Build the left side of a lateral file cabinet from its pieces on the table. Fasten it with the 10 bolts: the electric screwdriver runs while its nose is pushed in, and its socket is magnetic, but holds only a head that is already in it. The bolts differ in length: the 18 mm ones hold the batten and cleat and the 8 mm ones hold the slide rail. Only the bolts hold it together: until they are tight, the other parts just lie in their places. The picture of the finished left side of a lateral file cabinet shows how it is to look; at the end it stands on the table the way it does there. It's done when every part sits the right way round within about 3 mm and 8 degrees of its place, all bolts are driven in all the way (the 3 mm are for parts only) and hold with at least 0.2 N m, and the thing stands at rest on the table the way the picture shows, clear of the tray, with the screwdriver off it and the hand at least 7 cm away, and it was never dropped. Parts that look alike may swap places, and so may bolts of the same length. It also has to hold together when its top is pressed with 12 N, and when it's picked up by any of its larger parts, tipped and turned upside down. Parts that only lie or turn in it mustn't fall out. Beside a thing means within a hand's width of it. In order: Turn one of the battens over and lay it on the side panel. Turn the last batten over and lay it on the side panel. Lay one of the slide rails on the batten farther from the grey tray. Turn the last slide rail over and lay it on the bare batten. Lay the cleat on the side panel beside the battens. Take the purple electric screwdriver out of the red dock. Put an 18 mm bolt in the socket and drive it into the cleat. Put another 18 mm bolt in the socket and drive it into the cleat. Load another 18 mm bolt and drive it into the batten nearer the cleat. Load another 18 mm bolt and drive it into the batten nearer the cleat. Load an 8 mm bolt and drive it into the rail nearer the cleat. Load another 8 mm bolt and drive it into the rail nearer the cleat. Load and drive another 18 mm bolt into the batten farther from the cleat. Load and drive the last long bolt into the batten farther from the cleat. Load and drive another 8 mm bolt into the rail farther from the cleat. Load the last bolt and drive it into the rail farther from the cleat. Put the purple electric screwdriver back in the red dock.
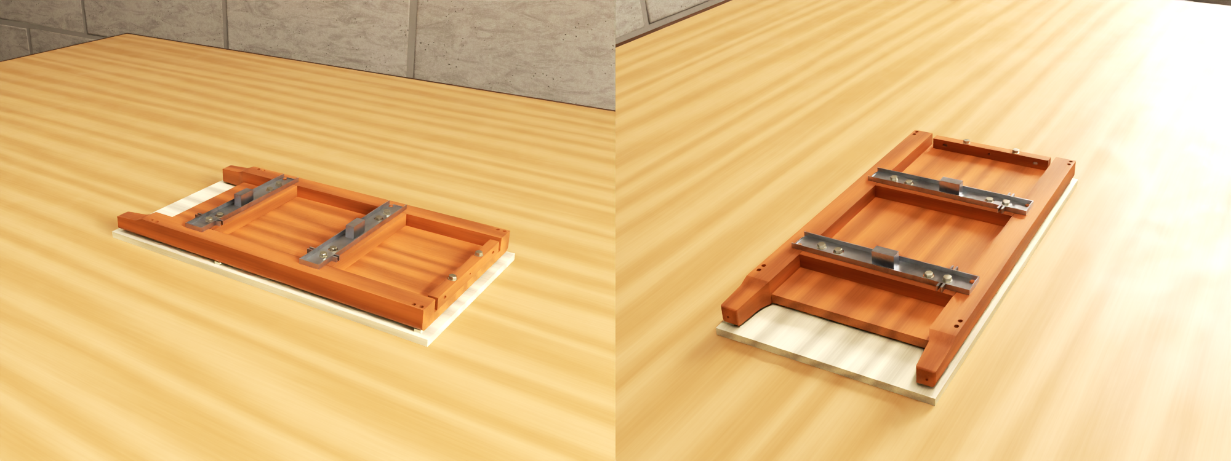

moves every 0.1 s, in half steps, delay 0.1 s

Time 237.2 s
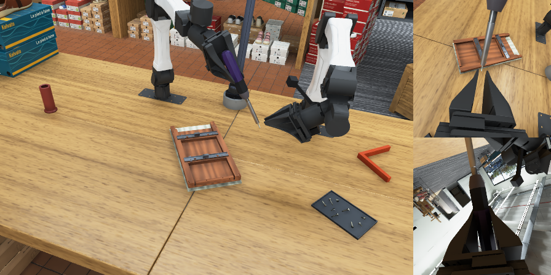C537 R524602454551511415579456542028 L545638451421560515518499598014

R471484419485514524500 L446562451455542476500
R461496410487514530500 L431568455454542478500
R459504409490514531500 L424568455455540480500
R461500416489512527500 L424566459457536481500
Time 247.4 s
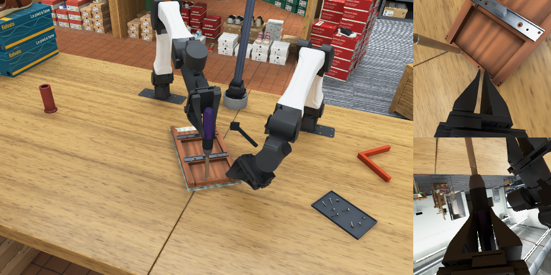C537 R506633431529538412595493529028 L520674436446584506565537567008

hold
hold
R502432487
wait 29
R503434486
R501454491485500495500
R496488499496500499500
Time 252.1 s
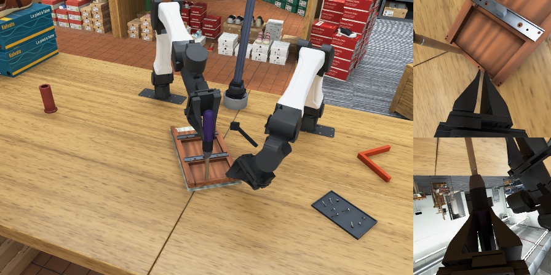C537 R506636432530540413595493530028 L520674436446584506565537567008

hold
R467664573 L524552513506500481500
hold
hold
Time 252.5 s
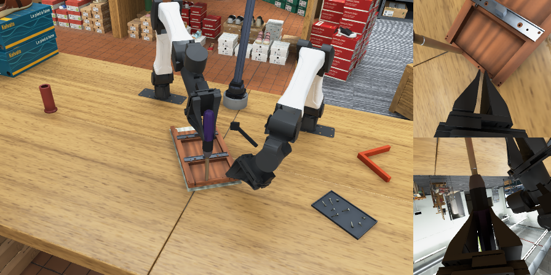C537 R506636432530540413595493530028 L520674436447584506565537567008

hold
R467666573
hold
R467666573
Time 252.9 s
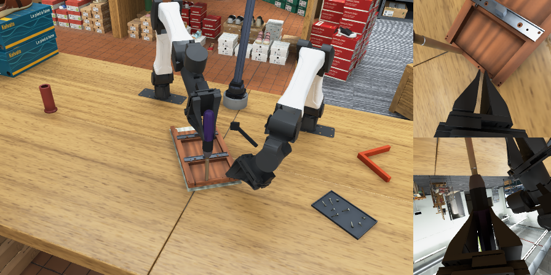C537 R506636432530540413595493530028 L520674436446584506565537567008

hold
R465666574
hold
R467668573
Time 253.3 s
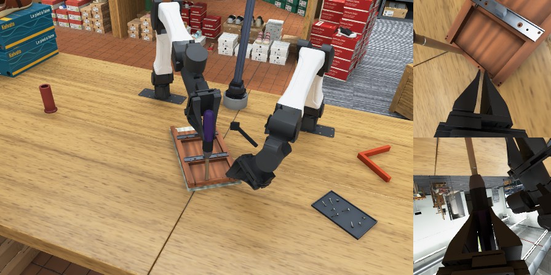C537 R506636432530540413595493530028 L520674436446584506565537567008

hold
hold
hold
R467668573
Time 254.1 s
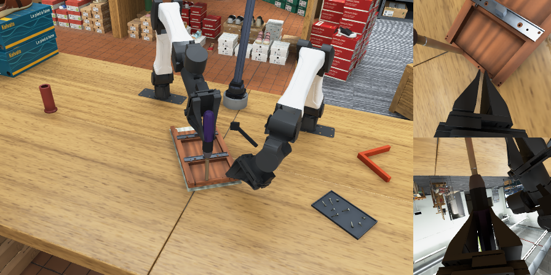C537 R506637432530540413595493530028 L520674436446584506565537567008

hold
R467666573
hold
hold
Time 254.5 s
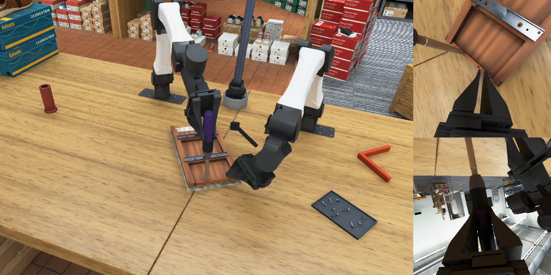C537 R506637432530540413595494530028 L520674436446584506565537567008

hold
hold
R467668573
hold
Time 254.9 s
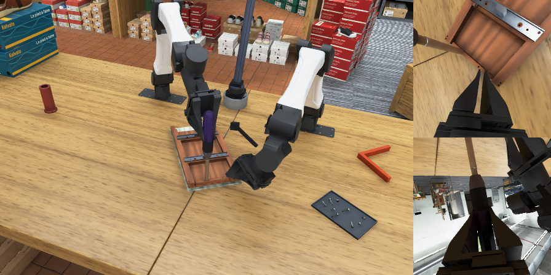C537 R506637432530540413595494530028 L520674436446584506565537567008

R464666572
hold
hold
hold
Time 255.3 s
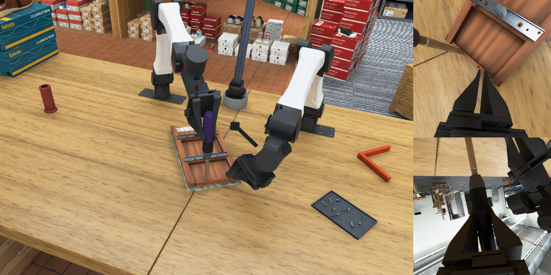C537 R506637432530540413595494530028 L520674436446584506565537567008

R467666573
hold
hold
R465668574
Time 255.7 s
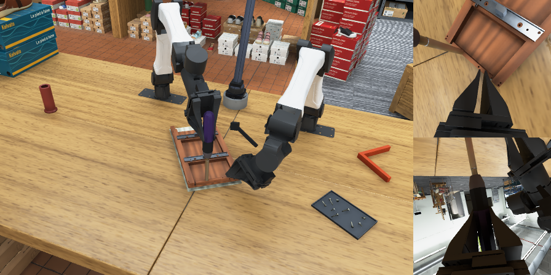C537 R506637432530540413595494530028 L520674436446584506565537567008

hold
R467668573
hold
hold
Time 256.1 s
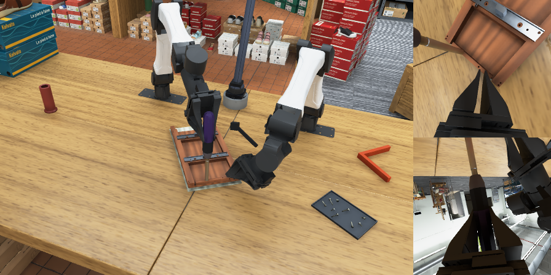C537 R506637432530540413595494530028 L520674436446584506565537567008

hold
hold
hold
hold
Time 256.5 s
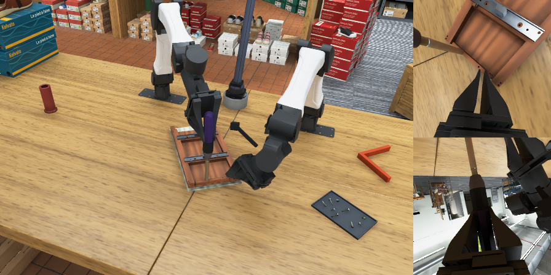C537 R506637432530540413595494531027 L520674436446584506565537567008

hold
hold
R465662570557504522500
R468652565554504521500
R469646562552504520500
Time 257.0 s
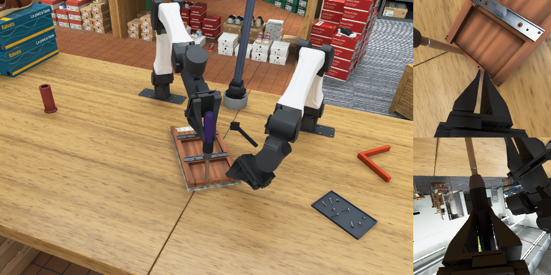C537 R506637432530539413595494531027 L520674436446584506565537567008

hold
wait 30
R471632555547502519500
R477594538535502515500
R485558522524504508500
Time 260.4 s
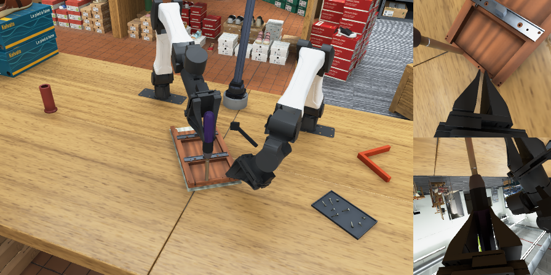C537 R506637432531539413595494531027 L520674436446584506565537567008

R489526510512504504500
R491504503505502502500
R492502503504502501500
R493520509510502503500
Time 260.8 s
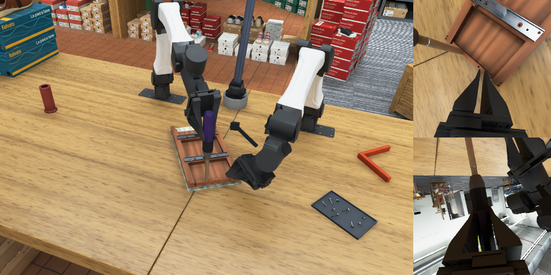C537 R506636432530538413595494530027 L520674436446584506565537567008

R487564524525502510500
R479608542538502516500
R468648560552502522500
R462672571562502525500
R465676574
hold
R465672574
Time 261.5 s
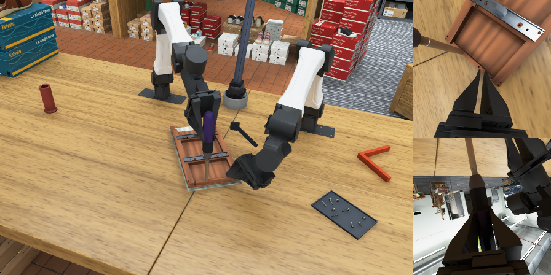C537 R506638432531539413595494531027 L520674436446584506565537567008

R464668572
R464656566557504522500
R469646562552504520500
R469648562
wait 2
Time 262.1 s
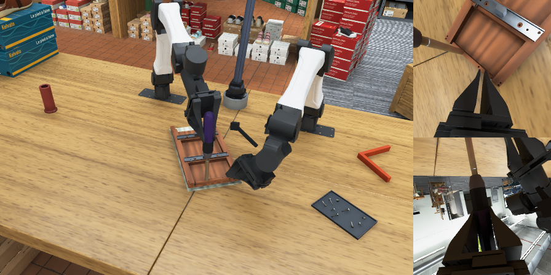C537 R506637432531539413595494531027 L520674436446584506565537567008

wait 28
R471632555547504519500
R477596538537504514500
R484558521522504509500
R491516505507504502500
R495472491492504496500
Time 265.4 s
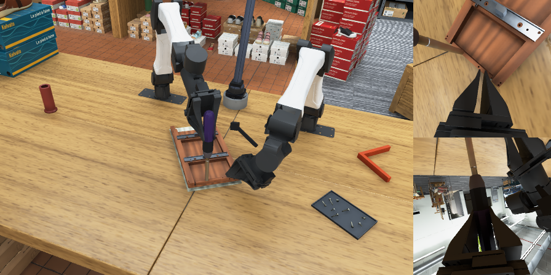C537 R506636432531538413595494531027 L520674436446584506565537567008

R500426483478504491500
R499388475466504487500
R507354472456502484500
R508326469448502480500
R508302468443502476500
R510290469441502477500
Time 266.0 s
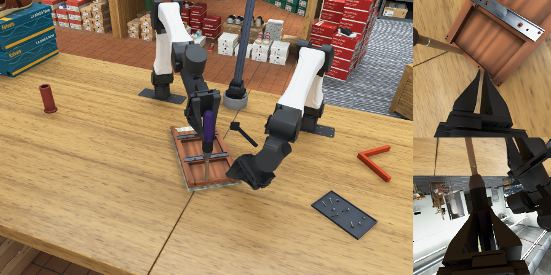C537 R506635431530537412595493530027 L520674436446584506565537567008

R511292471446502481500
R506310476456502484500
R499358492473500489500
R495408504487500494500
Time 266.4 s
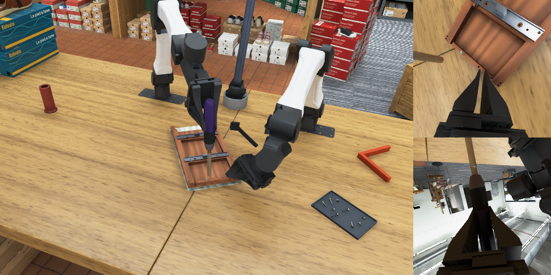C537 R507623428531529409595493530027 L520674436446584506565537567008

R499432509495500498500
R499438504493500498500
hold
R502434489
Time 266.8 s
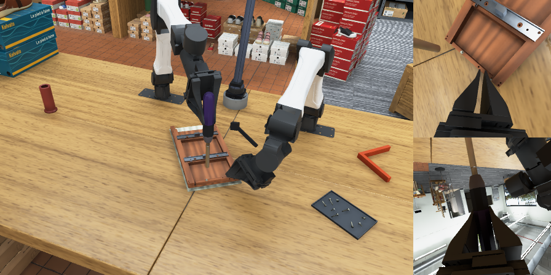C537 R506621431530537412595493530027 L520674436446584506565537567008

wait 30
R502436487 L521550512507500483500
R491422480476496485500 L513530508504500488500
R477402472466488476500 L503504503501502496500
R466380470457478469500 L511472494498502494500
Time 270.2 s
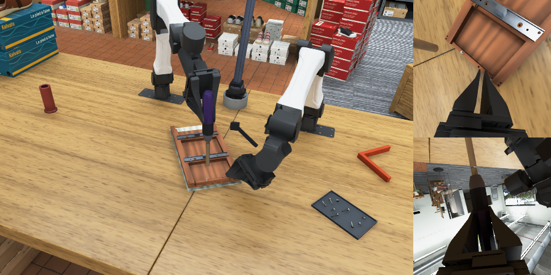C537 R504619430533535412594490532027 L520674436446584506565537567008

R464362481450470467500 L522442486493504492500
R487354505448462472500 L554448468485508486500
R512356528445456477500 L587472452478510480500
R530366549447452483500 L606498447479514476500
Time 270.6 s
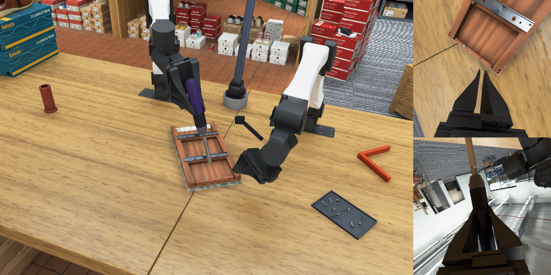C537 R500608427555512417583482553027 L527667432452588504570535562009

R542376564448448487500 L608510453480516475500
R554390580452446492500 L610516458484518474500
R563406592454446495500 L613520466491518474500
R560420595457450498500 L617520471494518472500
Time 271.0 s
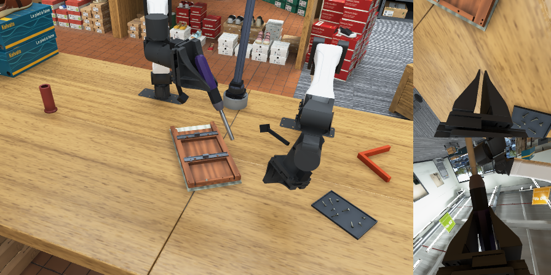C537 R509597439581492441558490581027 L548669423467594496581530550009

R562432595460454500500 L620520478496520472500
R554442585466460499500 L622516484499522473500
R541454572472468499500 L621510488501522474500
R522464549478478499500 L614504493503520478500
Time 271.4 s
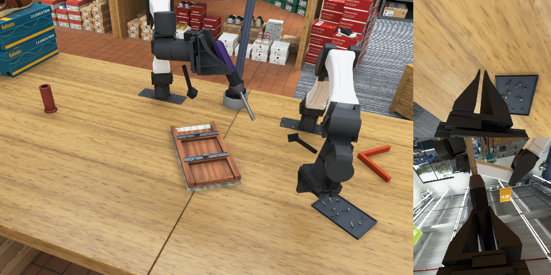C537 R521593454594487470530501595027 L572672418485599497592515537009

R513474531485486499500 L606502498505518479500
R509482518491494499500 L585512501505516483500
R507492508496498499500 L561524504504512488500
R506498504498498501500 L536530506
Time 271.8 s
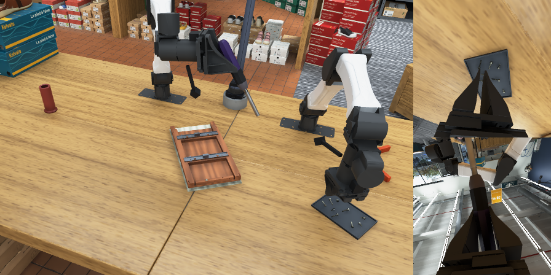C537 R524596458597489479521500598027 L591673418498600500597502525009

R505496502496498499500 L515532505503502497500
R504488501493500498500 L506526504
hold
hold
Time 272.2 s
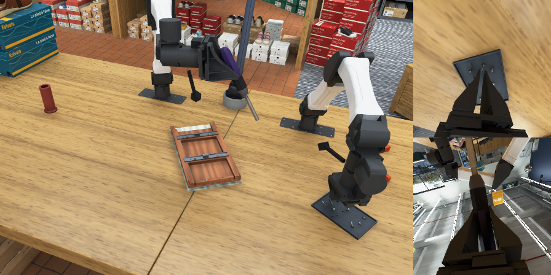C537 R525600458598492480520495598027 L594678418500600501597500524009

R499470503486500497500
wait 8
L504508499
L503512497
L503516497
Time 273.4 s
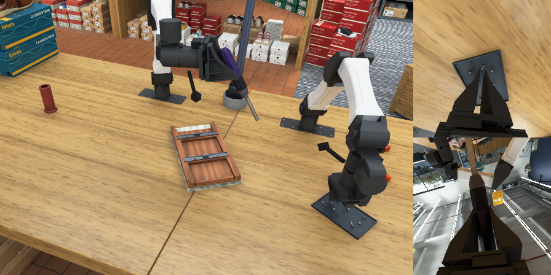C537 R525600458598492480520495598027 L593678418500600501597500524009

L505518496
L503518497
L504520501
L503518501
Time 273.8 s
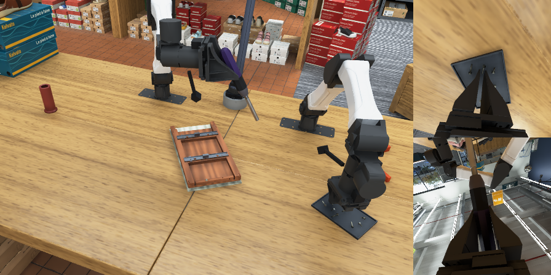C537 R525600458598492480520495598027 L594681417500600501597500524009

L503514503
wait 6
L504510501502500499491
hold
hold
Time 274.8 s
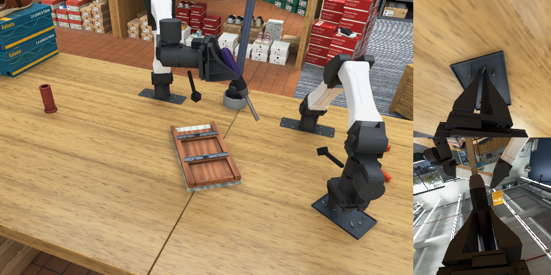C537 R525600458598492480520495598027 L594682418500600501597500524008

hold
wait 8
L500500500
L500478500
L485462505502494506500
